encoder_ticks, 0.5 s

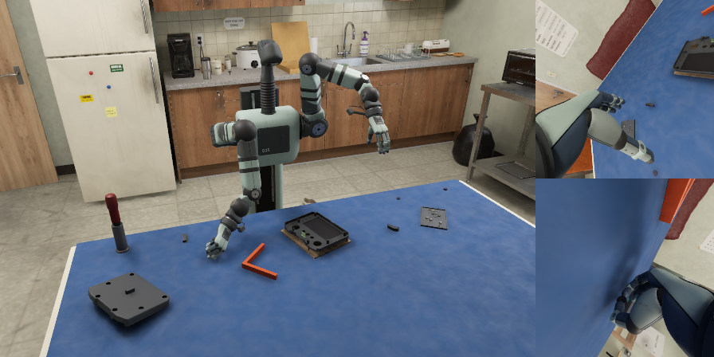R joints 116 -8 0 100 48 14 -13, 529 -372 768, -13 -82 -56, 99 -7 -13, 5, tips 15 26 90, 15 51 91, 6 37 57, -8 35 51. L joints 170 -15 -53 123 -49 -23 -12, 412 330 1036, 0 0 -100, -100 0 0, 81, tips 13 10 103, 18 -89 104, 3 -89 105, -11 -90 102. Torso joints 605. Base. Camera 1677 -441 1615, -87 23 -44, 27 96 -3
3369,1959,2048,3188,2589,2205,1906,5,15,26,90,15,51,91,6,37,57,-8,35,51,3983,1873,1449,3445,1494,1789,1912,81,13,10,103,18,-89,104,3,-89,105,-11,-90,102,605,0,0,2048

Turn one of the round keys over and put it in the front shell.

3360,1956,2049,3180,2592,2203,1909,3,15,27,89,15,50,90,6,37,58,-8,35,51,3983,1872,1449,3445,1494,1789,1912,81,13,10,103,18,-89,104,3,-89,105,-11,-90,102,605,0,0,2048
